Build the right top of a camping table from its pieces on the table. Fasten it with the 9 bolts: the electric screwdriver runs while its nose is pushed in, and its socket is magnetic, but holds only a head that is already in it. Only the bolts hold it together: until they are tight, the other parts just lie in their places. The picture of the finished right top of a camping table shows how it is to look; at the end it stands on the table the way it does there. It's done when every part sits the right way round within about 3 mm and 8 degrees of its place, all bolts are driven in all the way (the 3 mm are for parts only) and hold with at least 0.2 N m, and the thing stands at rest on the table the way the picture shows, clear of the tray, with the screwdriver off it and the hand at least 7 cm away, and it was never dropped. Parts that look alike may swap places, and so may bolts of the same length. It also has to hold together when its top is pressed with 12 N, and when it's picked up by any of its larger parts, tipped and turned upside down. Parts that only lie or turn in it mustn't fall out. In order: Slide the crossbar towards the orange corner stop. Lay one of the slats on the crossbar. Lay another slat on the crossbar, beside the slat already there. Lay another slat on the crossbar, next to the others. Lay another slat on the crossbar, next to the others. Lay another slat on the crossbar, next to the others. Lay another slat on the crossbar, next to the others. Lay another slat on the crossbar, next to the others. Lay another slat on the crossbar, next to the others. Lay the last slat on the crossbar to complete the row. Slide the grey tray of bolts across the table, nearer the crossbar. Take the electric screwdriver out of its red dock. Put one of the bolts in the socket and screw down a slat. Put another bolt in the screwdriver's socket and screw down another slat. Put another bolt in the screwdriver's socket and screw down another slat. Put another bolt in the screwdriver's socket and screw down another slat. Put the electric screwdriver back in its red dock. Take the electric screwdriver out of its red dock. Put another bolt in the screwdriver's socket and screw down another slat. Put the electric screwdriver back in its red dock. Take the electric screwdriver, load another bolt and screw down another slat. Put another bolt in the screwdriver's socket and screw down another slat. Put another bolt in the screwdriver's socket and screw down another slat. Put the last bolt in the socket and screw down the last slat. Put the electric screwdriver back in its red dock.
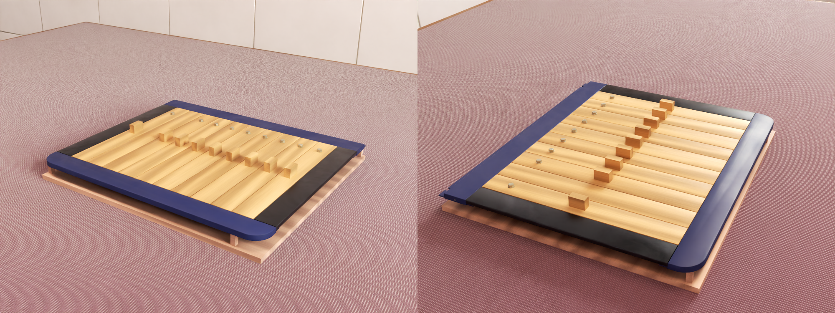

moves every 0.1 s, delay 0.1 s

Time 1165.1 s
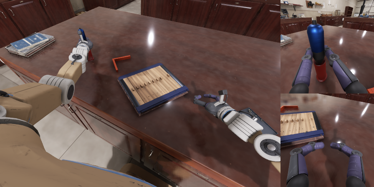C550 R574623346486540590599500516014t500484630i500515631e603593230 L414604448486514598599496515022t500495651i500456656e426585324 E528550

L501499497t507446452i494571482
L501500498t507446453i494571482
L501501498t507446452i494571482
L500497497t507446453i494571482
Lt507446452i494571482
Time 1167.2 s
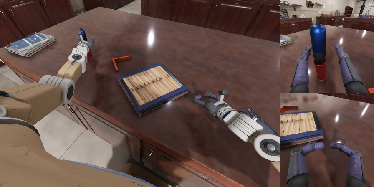C550 R574623346486540590599500516014t500484630i500515631e603593230 L414604448486514598599497515102t500555654i500436651e426585324 E528550

Li500493497
hold
hold
Lt500497500i500503500
L501497494t500492502i500508503
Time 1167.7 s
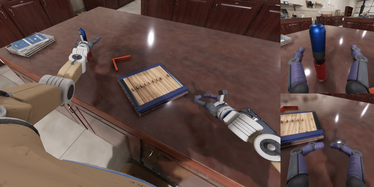C550 R574623346486540590599500516014t500484630i500515631e603593230 L414604448486514598599497515126t500574646i500427647e426585324 E528550

L502497488t500485503i500519505
L503498478t500480503i500529505
L505498472t500486502i500521503
L506498468t500512497i500485495
L505495469
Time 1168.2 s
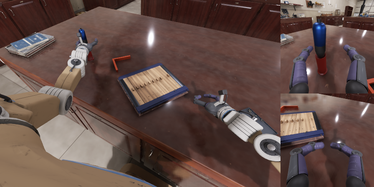C550 R574623346485540590599500516014t500484630i500515631e603593230 L416604440486515598599497515084t500553650i500453652e424594316 E528550

L505490470
L504485473
L503484480t500502499
L502486487
L501491494
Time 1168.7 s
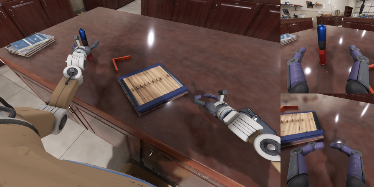C550 R574623347485540590599500516014t500484630i500515631e603593230 L418599426486515598599497515124t500571646i500430647e419603303 E528550

L501495498
hold
Lt500499500
hold
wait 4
Le508501502
